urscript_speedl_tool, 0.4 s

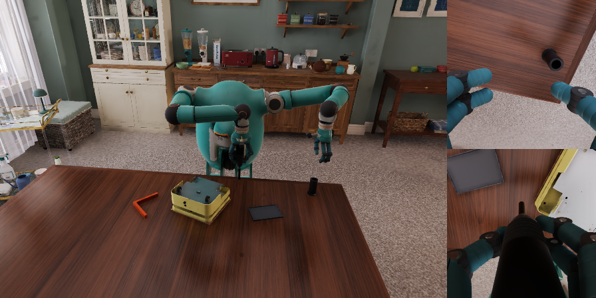R 82 664 1185, -1 100 1, -100 -1 -2, 21, tips 0 -19 146, 12 22 146, -12 16 147. L 448 649 1189, 0 100 0, -8 0 100, 60, tips 0 39 138, 12 -38 138, -12 -38 138. Base. Camera 922, 0 46 89, 100 -1 0

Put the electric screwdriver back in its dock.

speedl(in_tool([0.000, 0.000, 0.000, 0.00, 0.00, 0.00]), a=5) # right
rq_move(242) # right
set_thumb([0.000, 0.000, 0.000]) # right
set_index([0.000, 0.000, 0.000]) # right
set_middle([0.000, 0.000, 0.000]) # right
speedl(in_tool([0.000, 0.000, 0.000, 0.00, 0.00, 0.00]), a=5) # left
rq_move(134) # left
set_thumb([0.000, 0.000, 0.000]) # left
set_index([0.000, 0.000, 0.000]) # left
set_middle([0.000, 0.000, 0.000]) # left
set_base([-0.053, 0.091, -0.002])
